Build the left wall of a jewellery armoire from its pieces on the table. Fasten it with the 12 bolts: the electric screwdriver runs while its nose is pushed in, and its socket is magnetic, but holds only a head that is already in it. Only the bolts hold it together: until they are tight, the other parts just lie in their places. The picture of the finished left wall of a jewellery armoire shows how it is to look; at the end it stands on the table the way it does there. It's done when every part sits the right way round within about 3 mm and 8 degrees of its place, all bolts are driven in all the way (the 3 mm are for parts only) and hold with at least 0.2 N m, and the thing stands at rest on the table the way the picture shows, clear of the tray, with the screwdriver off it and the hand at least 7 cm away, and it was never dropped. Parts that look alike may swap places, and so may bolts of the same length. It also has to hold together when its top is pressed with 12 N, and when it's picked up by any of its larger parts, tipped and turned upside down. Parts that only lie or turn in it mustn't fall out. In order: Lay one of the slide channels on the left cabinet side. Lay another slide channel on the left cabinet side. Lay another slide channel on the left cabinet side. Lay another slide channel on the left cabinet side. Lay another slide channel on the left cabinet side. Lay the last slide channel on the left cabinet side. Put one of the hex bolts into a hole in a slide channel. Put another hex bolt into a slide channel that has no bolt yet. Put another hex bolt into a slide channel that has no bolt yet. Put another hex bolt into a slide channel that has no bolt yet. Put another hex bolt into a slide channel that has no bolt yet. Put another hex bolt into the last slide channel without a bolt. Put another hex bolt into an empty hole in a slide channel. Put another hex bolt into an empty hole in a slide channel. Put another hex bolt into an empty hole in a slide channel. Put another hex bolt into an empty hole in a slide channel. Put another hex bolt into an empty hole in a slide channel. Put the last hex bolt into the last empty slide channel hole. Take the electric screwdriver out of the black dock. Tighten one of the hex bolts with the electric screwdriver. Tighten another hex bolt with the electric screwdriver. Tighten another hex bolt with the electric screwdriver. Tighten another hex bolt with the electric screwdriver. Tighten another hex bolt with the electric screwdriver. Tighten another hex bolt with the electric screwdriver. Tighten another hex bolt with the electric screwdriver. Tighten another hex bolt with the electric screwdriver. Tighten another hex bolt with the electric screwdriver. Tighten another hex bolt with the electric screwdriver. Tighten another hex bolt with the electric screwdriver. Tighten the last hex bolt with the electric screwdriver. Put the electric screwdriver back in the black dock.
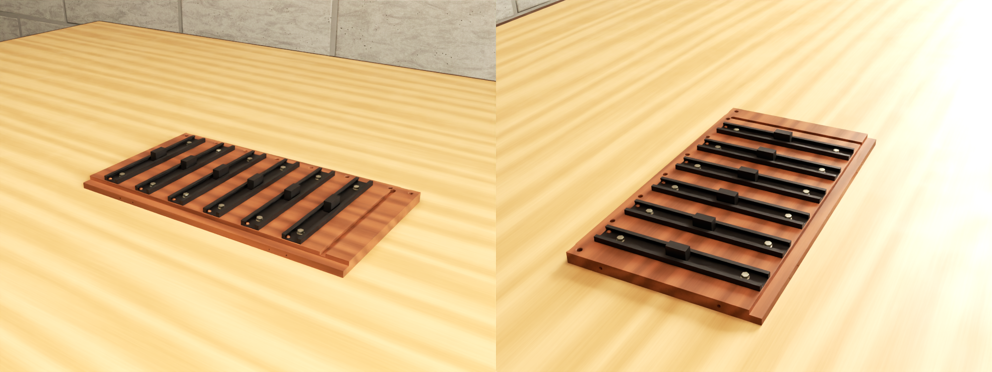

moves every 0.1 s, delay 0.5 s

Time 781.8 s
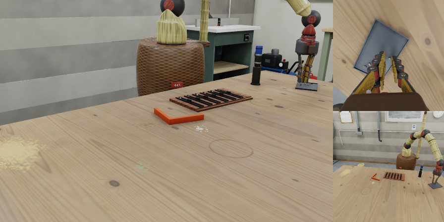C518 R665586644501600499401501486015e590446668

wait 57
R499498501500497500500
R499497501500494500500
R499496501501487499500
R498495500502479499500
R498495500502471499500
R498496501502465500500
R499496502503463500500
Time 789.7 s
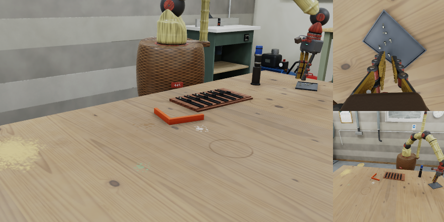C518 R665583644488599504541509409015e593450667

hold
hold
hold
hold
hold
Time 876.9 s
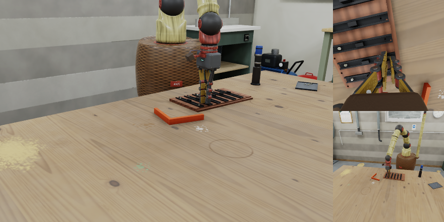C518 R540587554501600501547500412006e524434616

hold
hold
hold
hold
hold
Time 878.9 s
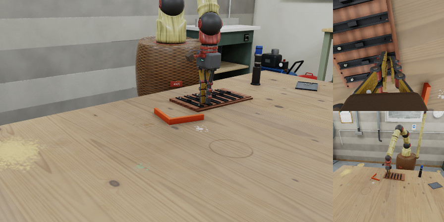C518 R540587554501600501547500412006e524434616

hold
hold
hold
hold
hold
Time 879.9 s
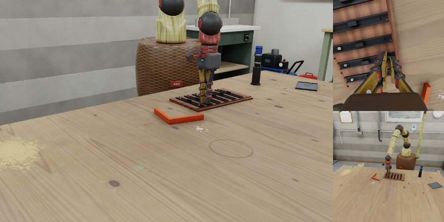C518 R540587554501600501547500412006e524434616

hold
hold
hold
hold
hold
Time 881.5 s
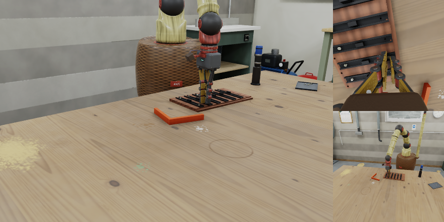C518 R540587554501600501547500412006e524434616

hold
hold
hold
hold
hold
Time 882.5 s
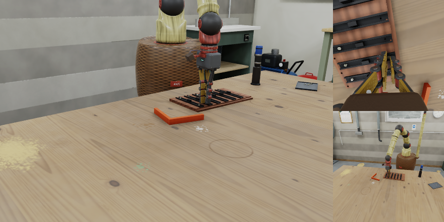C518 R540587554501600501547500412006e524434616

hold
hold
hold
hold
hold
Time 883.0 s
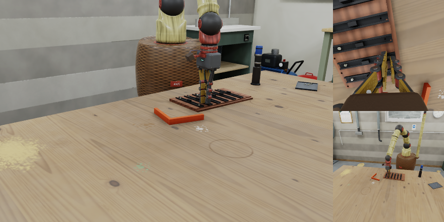C518 R540587554501600501547500412006e524434616

hold
hold
hold
hold
hold
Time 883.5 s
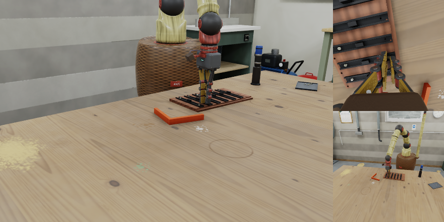C518 R540587554501600501547500412006e524434616

hold
hold
hold
hold
hold
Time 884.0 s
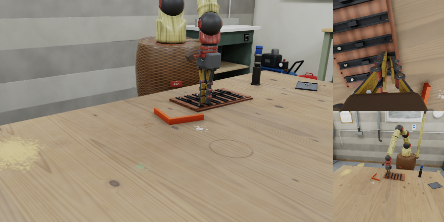C518 R540587554501600501547500412006e524434616

hold
hold
hold
hold
hold
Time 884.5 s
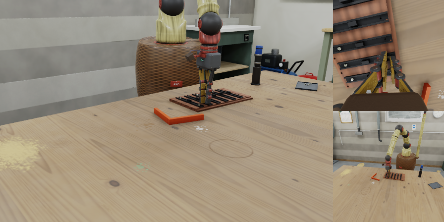C518 R540587554501600501547500412006e524434616

hold
hold
hold
hold
hold
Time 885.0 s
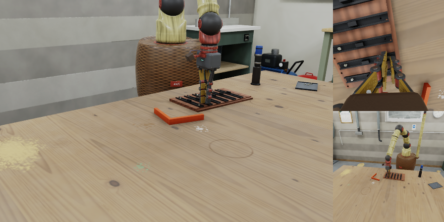C518 R540587554501600501547500412006e524434616

hold
hold
hold
hold
hold
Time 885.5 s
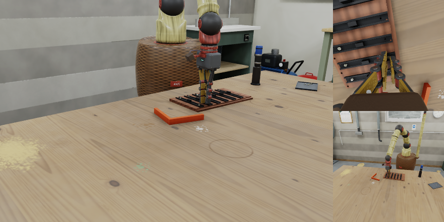C518 R540587554501600501547500412006e524434616

hold
hold
hold
hold
hold
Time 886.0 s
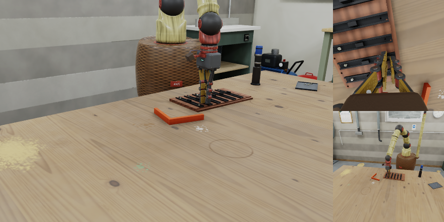C518 R540587554501600501547500412006e524434616

hold
hold
hold
hold
hold
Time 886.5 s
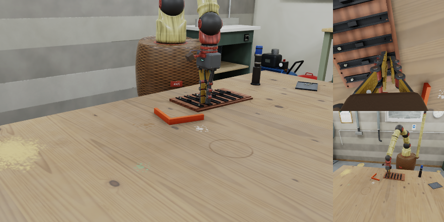C518 R540587554501600501547500412006e524434616

hold
hold
hold
hold
hold
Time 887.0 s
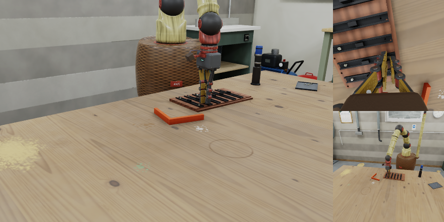C518 R540587554501600501547500412006e524434616

hold
hold
R499499500499500500503
hold
hold
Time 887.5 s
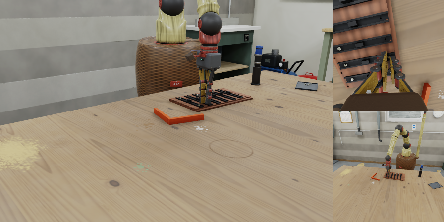C518 R540587554501600501547500412006e524434616

hold
hold
hold
hold
R499498501
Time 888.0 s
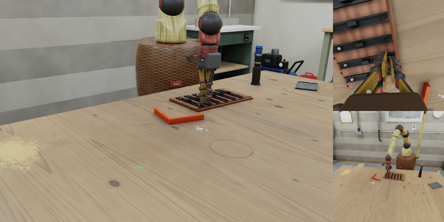C518 R540587554501600500547500412006e524434617

R499496501
R500490501
R501484502500500500506
R507481506500501500500
R515482512
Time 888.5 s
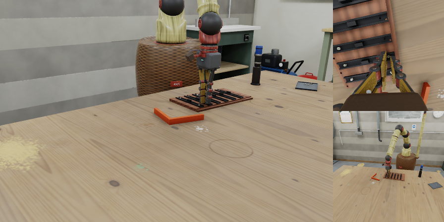C518 R540587554501600500547500412009e524434617

R526487518501501499500
R535493524501502499500
R539497527501503500500
R540498528501502499500
R540500530502502499500
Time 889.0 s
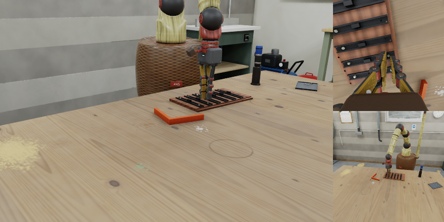C518 R543581556501600500547500411009e525429621

R541500530502503499500
R542499529502503499500
R542498528502502498500
R542498528501502498500
R541498528501502499500
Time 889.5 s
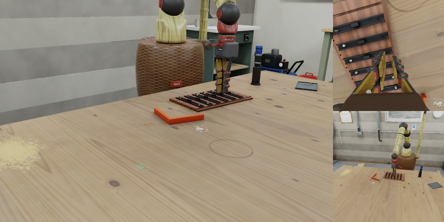C518 R562579569502600501543500410015e536426629

R542499528502502499500
R542499527502503498500
R542499528501503498500
R541499529501502498500
R541500531502502498500
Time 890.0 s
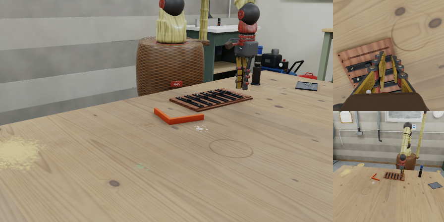C518 R585579584503600503539502408015e548426636

R541500531502503499500
R541500530501503499500
R541499528501502498500
R540500528502502498500
R541500528502502498500
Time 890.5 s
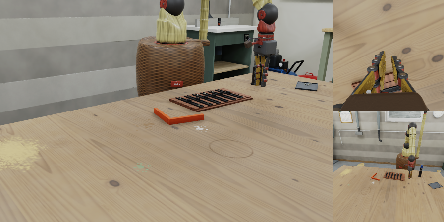C518 R608580600504600505535503406015e559428643

R541500528501503498500
R541499528501503499500
R541499529501502499500
R542499529502502498500
R542499528502502498500
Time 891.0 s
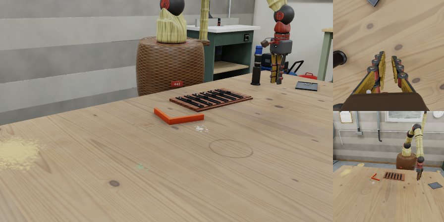C518 R630581615506600507531505405015e571432651

R541499528501503498500
R541499528501503498500
R541498528
R539500527501502498500
R537501526501502498500
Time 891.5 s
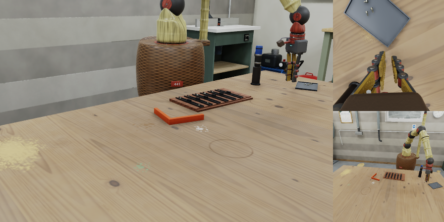C518 R652581631507599509527507404015e582438658

R529503521501502499500
R520505515
R510506508501501499500
R503505504
R499502501
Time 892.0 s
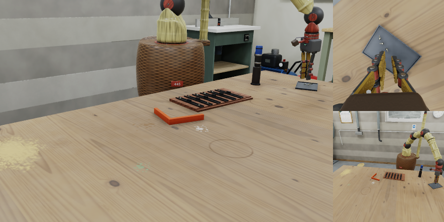C518 R674582646509599510522508403015e592446666

hold
hold
hold
hold
hold
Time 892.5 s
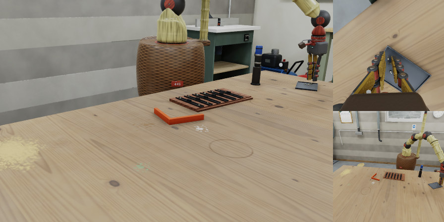C518 R682586651509599511521509403015e596451668

R499498501
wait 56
R499498501500500500496
R499500501499503499500
R499502502499506499500
R499504503499507500506
R500505502499508500500
R500505501499506500500
R499503501
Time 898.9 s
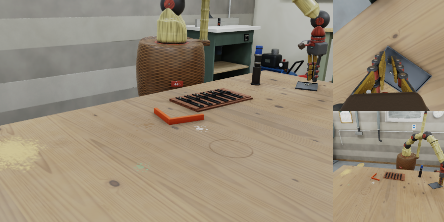C518 R682586651510599511520509403015e596451668

R499501501
R498501501
hold
hold
hold
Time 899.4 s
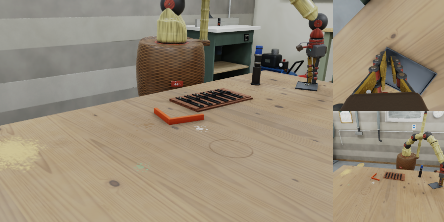C518 R682589652511599509509508401011e597452669

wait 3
R499498500
R499498500500500500496
hold
R499496500500500500496
hold
R499499501
hold
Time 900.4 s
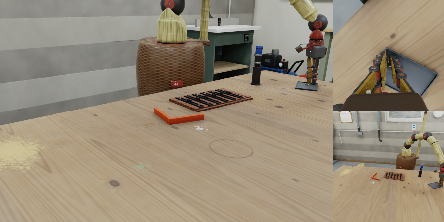C518 R682590652511599509509508401011e597452669

hold
hold
hold
hold
R499498501
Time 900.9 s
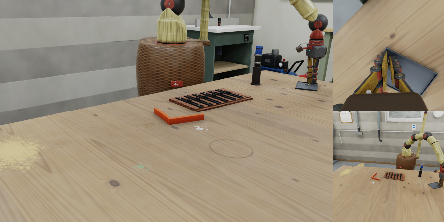C518 R682590652511599509509508401006e597452669

R499496501
R499491500
R499484499499501499500
R495478497499503499500
R488477493500506500500
R480481485500510500500
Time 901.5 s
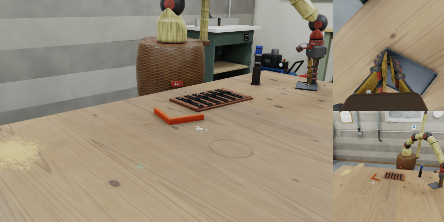C518 R682590652511599509509508401006e597452669

R472489476500515500500
R465494470500519500500
R461497468499521500500
R460497468499521500500
R459497470499521501500
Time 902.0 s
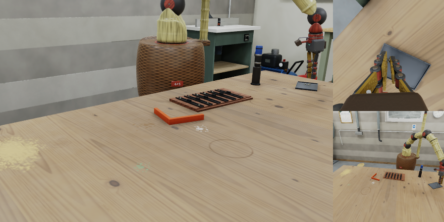C518 R678581648513599507500507400006e592444668

R460497470499521501500
R459498469499522501500
R459498467499522501500
R459497466499521501500
R460498467499521501500
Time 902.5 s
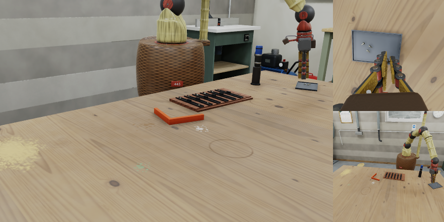C518 R658579631515599501463507407006e581435661

R461498467499522501500
R462497467499522501500
R460497467499521501500
R458498468499521501500
R459498469499522501500
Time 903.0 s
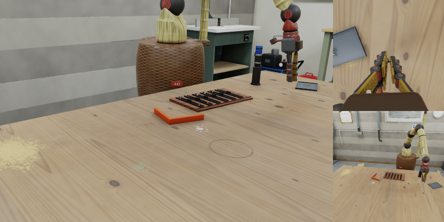C518 R636579613513599495430506429007e570430653

R460498469499522501500
R461498468499522501500
R461498467499522501500
R460498467499521501500
R459498468499521501500
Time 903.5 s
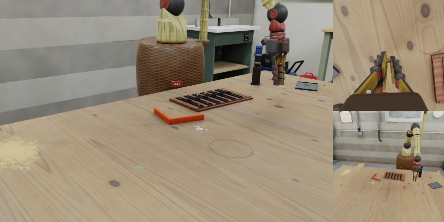C518 R615579595510599490408505462007e560428645

R459497468499522501500
R459497467499522501500
R459498468499521501500
R458499469499521502500
R459498468499521502500
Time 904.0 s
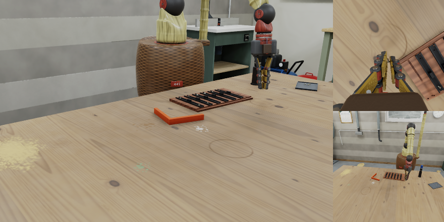C518 R594579577504599487400505501007e551428637

R459496467499522501500
R459496467500522501500
R459496467500521501500
R460498467499521501500
R460498467499522501500
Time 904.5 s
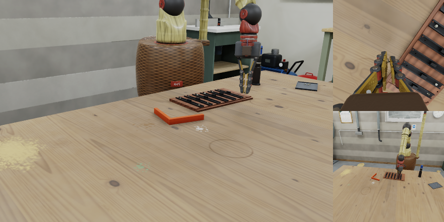C518 R573579560498599487408503539007e542430628

R460498468500522502500
R460497468500521501500
R460498468499521501500
R460498468499521501500
R462497469500521501500
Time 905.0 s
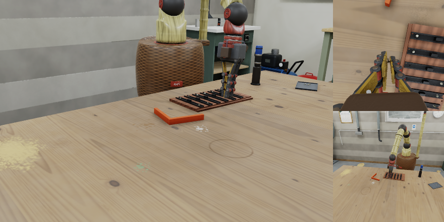C518 R552578543492599489431502572007e532434619

R464499471500520501500
R469502475499517501500
R476507482499513501500
R485509489499508500500
R493510495500504500500
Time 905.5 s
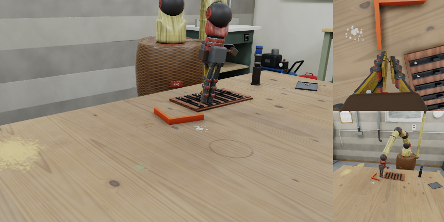C518 R531578525488599495464501593006e523442608

R497506499
R499502501
hold
hold
hold
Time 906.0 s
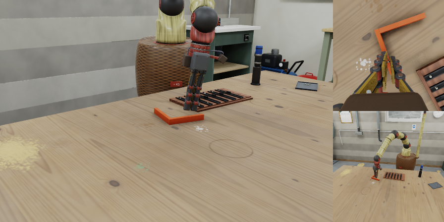C518 R521582516487599498485500599006e518451601

hold
hold
hold
hold
hold
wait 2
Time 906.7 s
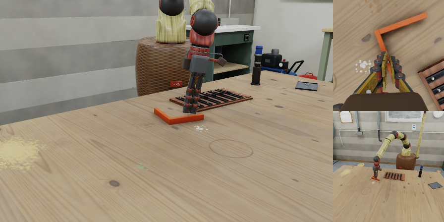C518 R520583516486599498485500599006e518451601

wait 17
R499499501
R500500501499499500500
R500502500499498500500
R499503500500497500500
R499503500500497500500
R499502500
R499501501
R499500501
R499501501
hold
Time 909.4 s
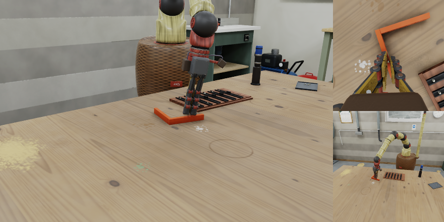C518 R520585515486599497481501598006e518452600

hold
hold
hold
hold
R499501502500500500508
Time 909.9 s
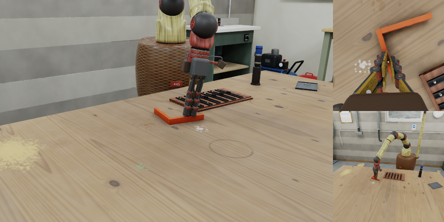C518 R520586515486599496481501598006e518453600

hold
hold
hold
hold
hold
hold
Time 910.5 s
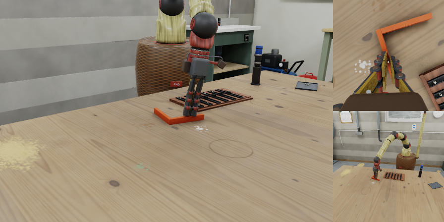C518 R520586515486599496481501598007e518453600

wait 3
R499499501
R499497501
R499495501500499500500
R499491501500496500500
R499490501500491499500
R500491500500481499500
R500494500501471499500
